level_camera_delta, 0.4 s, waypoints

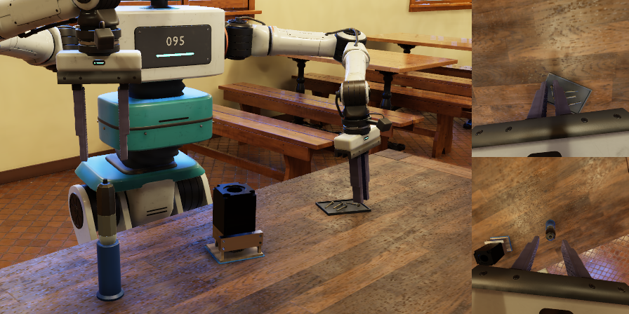R -213 287 976, 0 100 0, -99 0 -16, 52. L 317 517 1417, 13 99 1, -69 10 -72, 14. Base. Camera 1311, 1 29 96, 100 -2 0

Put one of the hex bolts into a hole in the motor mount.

L499514501 B500500500
